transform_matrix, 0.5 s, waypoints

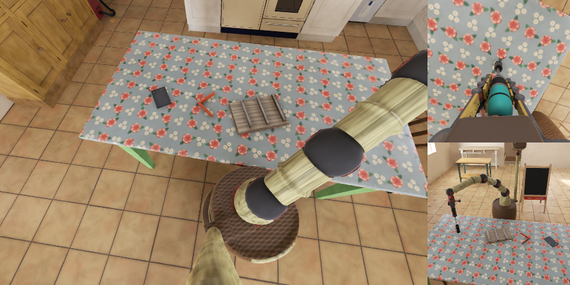R 262 -723 1039, 0 -1 -100, -100 10 0, 34. Base. Camera 30 163 1624, 38 -12 -91, -31 -95 0
matrix: -0.097 -0.995 -0.004 0.262 -0.995 0.097 -0.006 -0.723 0.006 0.003 -1.000 1.039; gripper: 0.034
base: 0.000 0.000 0.000

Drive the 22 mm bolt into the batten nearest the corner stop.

matrix: -0.096 -0.995 -0.004 0.314 -0.995 0.096 -0.006 -0.553 0.007 0.003 -1.000 1.012; gripper: 0.000
